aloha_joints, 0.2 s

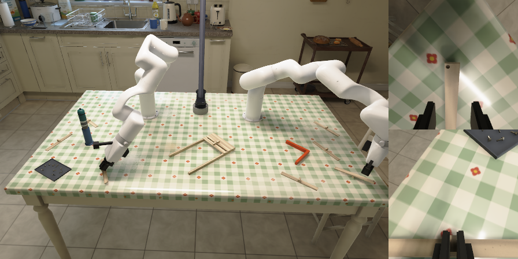R joints 52 43 -56 128 -21 13 93, 589 -438 46, 26 -60 -76, -91 -41 1, 7. L joints -38 57 -1 53 1 71 9, 602 756 86, -2 -2 -100, 74 -67 0, 38. Camera 1507 13 891, -82 -3 -57, -4 100 1
[-0.663, 0.997, -0.010, 0.933, 0.017, 1.245, 0.158, 0.43, 0.907, 0.745, -0.985, 2.229, -0.360, 0.231, 1.625, 0.08]

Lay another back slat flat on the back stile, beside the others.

[-0.662, 0.998, -0.010, 0.930, 0.016, 1.247, 0.159, 0.43, 1.132, 1.049, -1.104, 2.198, -0.308, 0.299, 1.869, 0.00]
